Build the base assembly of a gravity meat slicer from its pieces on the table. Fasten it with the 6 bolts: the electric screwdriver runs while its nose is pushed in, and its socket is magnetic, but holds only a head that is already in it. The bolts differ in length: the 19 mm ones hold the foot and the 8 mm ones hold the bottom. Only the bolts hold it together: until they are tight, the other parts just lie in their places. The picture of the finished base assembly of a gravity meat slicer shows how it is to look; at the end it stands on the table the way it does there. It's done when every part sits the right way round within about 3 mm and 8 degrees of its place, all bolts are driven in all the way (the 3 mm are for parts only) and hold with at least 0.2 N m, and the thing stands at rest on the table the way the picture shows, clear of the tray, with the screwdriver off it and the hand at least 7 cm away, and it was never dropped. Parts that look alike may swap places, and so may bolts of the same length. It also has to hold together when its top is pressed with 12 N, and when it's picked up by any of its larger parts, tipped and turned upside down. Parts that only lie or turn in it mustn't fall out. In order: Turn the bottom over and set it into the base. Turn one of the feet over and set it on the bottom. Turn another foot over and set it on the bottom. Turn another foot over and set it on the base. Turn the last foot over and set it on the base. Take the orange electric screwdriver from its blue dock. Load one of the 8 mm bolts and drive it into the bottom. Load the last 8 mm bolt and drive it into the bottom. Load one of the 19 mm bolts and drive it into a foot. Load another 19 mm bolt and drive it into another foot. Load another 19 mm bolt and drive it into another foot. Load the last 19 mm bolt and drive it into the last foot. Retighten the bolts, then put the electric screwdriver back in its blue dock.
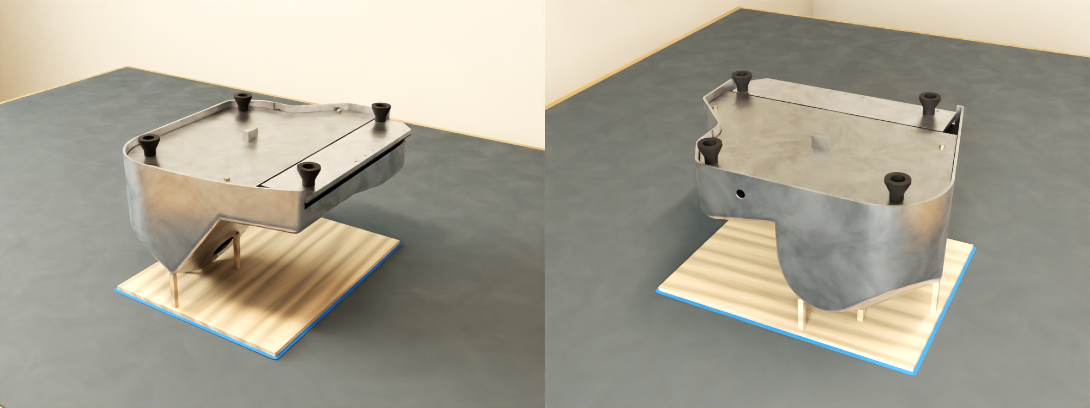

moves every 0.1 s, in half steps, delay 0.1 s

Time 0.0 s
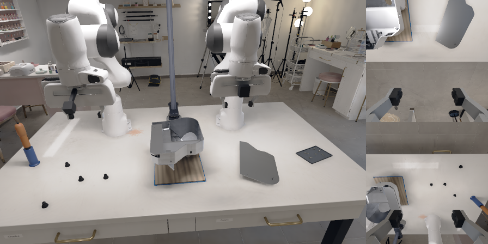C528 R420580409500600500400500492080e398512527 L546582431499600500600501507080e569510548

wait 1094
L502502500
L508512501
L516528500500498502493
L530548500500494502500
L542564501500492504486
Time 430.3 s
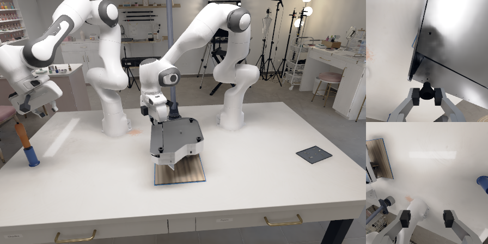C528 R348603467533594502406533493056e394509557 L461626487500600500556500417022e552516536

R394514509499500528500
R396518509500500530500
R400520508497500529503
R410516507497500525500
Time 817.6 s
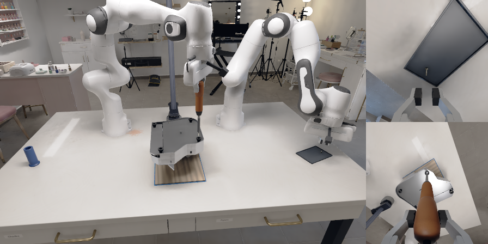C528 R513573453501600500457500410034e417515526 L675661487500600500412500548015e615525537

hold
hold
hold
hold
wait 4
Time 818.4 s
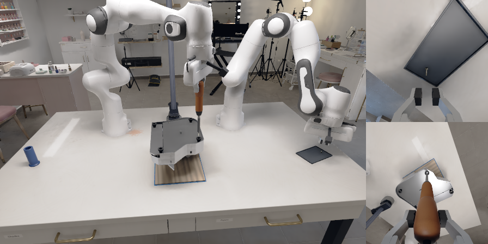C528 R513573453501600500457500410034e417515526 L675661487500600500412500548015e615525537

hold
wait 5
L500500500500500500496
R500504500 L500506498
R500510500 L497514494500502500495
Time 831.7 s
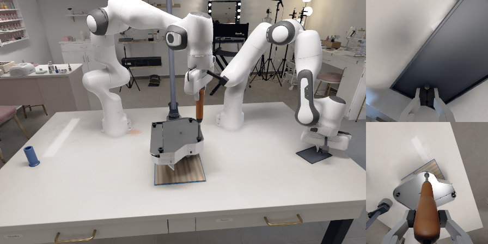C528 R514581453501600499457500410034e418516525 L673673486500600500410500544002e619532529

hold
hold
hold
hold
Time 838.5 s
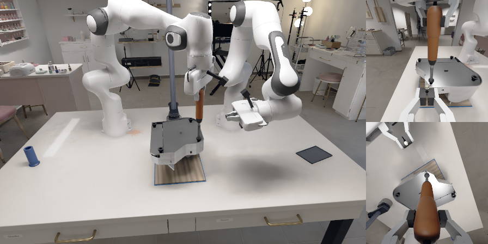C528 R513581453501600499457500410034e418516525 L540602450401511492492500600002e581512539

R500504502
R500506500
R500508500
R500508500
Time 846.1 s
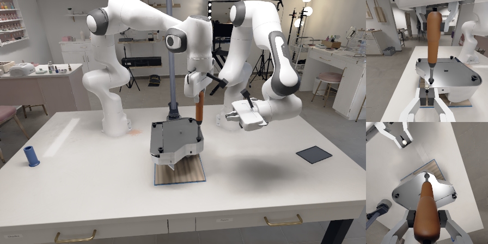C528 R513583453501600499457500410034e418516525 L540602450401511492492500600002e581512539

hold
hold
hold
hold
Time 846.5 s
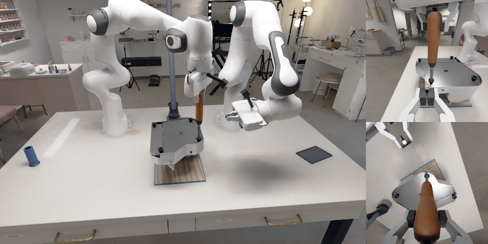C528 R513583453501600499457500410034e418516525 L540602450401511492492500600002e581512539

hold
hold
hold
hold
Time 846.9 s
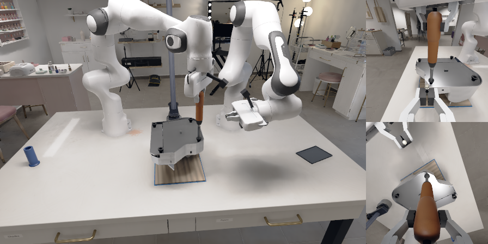C528 R513583453501600499457500410034e418516525 L540602450401511492492500600002e581512539

hold
hold
hold
hold
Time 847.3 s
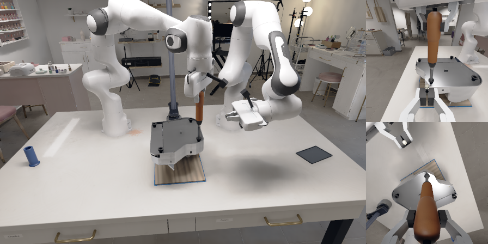C528 R513583453501600499457500410034e418516525 L540602450401511492492500600002e581512539

hold
hold
hold
hold
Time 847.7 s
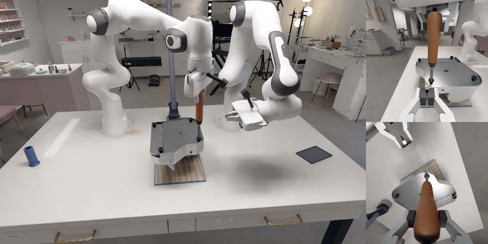C528 R513583453501600499457500410034e418516525 L540602450401511492492500600002e581512539

hold
hold
hold
hold
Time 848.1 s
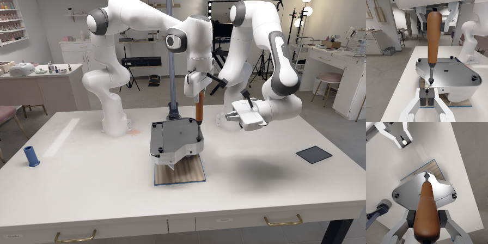C528 R513583453501600499457500410034e418516525 L540602450401511492492500600002e581512539

hold
hold
hold
hold
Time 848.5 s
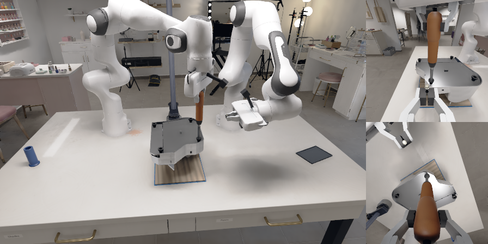C528 R513583453501600499457500410034e418516525 L540602450401511492492500600002e581512539

hold
hold
hold
hold
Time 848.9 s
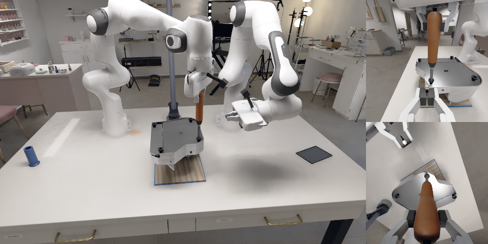C528 R513583453501600499457500410034e418516525 L540602450401511492492500600002e581512539

hold
hold
hold
hold
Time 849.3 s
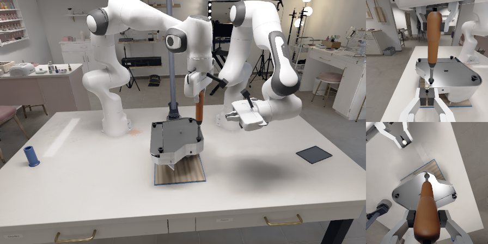C528 R513583453501600499457500410034e418516525 L540602450401511492492500600002e581512539

hold
hold
hold
hold
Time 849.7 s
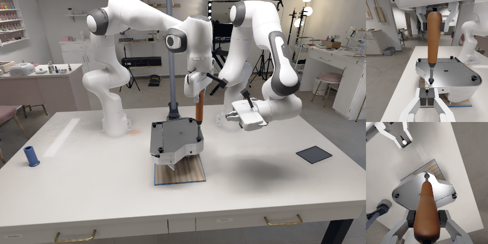C528 R513583453501600499457500410034e418516525 L540602450401511492492500600002e581512539

hold
hold
hold
hold
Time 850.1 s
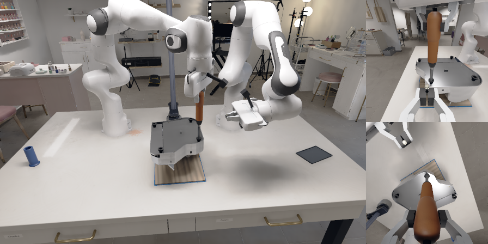C528 R513583453501600499457500410034e418516525 L540602450401511492492500600002e581512539

hold
hold
hold
hold
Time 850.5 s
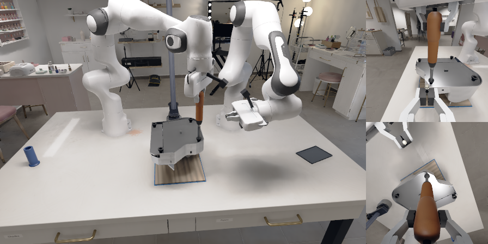C528 R513583453501600499457500410034e418516525 L540602450401511492492500600002e581512539

hold
hold
hold
hold
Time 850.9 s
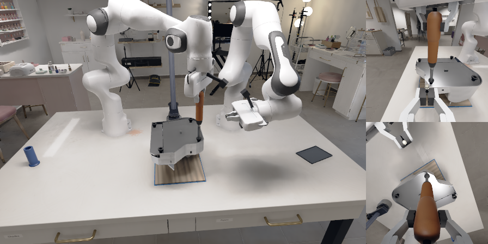C528 R513583453501600499457500410034e418516525 L540602450401511492492500600002e581512539

hold
hold
hold
hold
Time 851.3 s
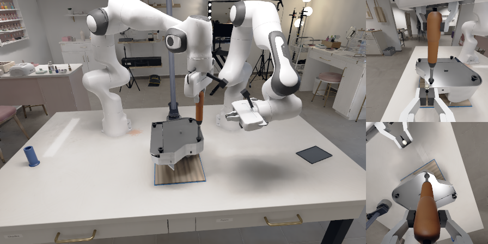C528 R513583453501600499457500410034e418516525 L540602450401511492492500600002e581512539

hold
hold
hold
hold
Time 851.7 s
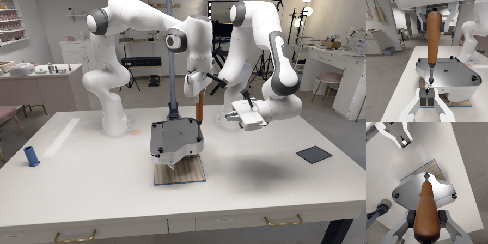C528 R513583453501600499457500410034e418516525 L540602450401511492492500600002e581512539

hold
hold
hold
hold
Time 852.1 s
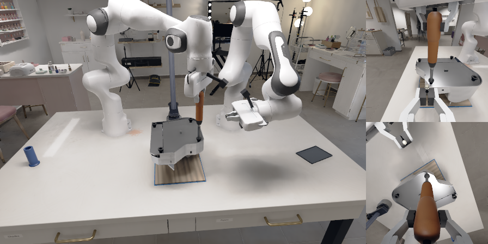C528 R513583453501600499457500410034e418516525 L540602450401511492492500600002e581512539

hold
hold
hold
hold
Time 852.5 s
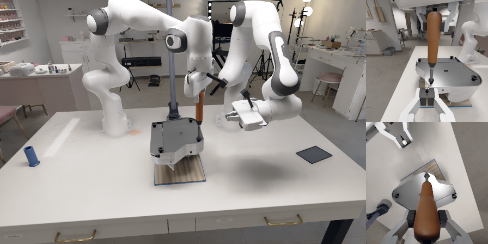C528 R513583453501600499457500410034e418516525 L540602450401511492492500600002e581512539

hold
hold
hold
hold
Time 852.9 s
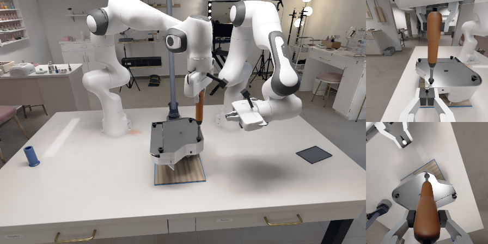C528 R513583453501600499457500410034e418516525 L540602450401511492492500600002e581512539

hold
hold
hold
hold
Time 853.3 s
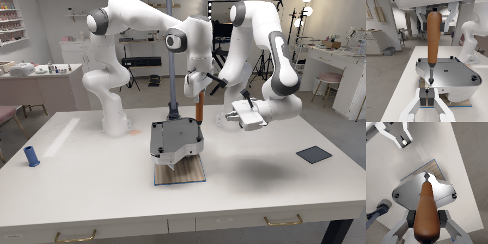C528 R513583453501600499457500410034e418516525 L540602450401511492492500600002e581512539

hold
hold
hold
hold
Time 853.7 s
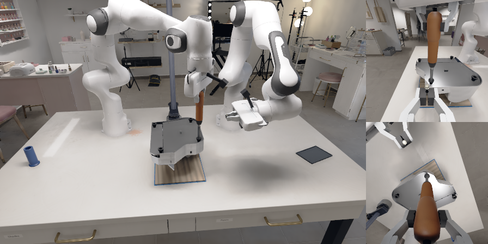C528 R513583453501600499457500410034e418516525 L540602450401511492492500600002e581512539

hold
hold
hold
hold
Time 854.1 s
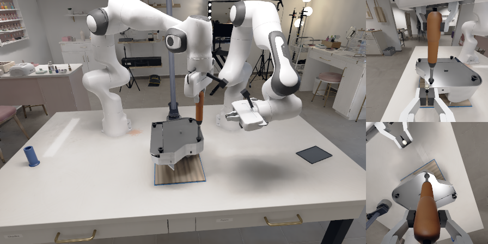C528 R513583453501600499457500410034e418516525 L540602450401511492492500600002e581512539

hold
hold
hold
hold
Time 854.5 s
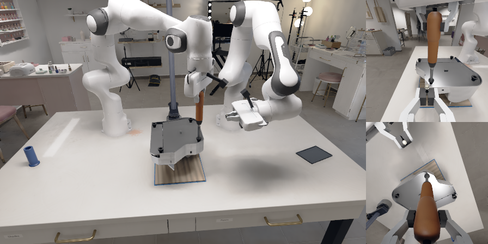C528 R513583453501600499457500410034e418516525 L540602450401511492492500600002e581512539

hold
hold
hold
hold
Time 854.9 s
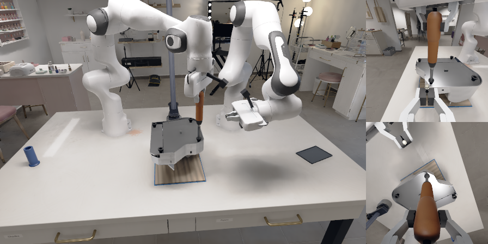C528 R513583453501600499457500410034e418516525 L540602450401511492492500600002e581512539

hold
hold
hold
hold
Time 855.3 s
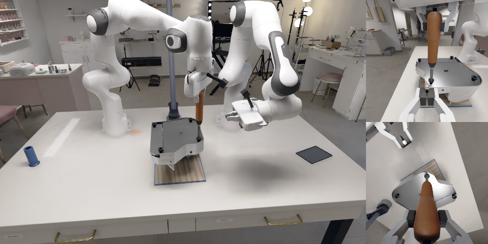C528 R513583453501600499457500410034e418516525 L540602450401511492492500600002e581512539

hold
hold
hold
hold
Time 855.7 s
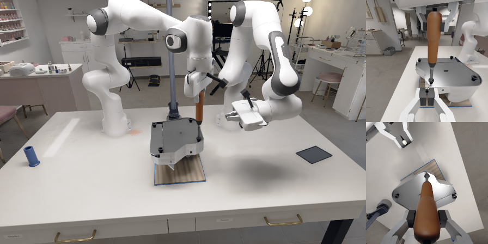C528 R513583453501600499457500410034e418516525 L540602450401511492492500600002e581512539

hold
hold
hold
hold
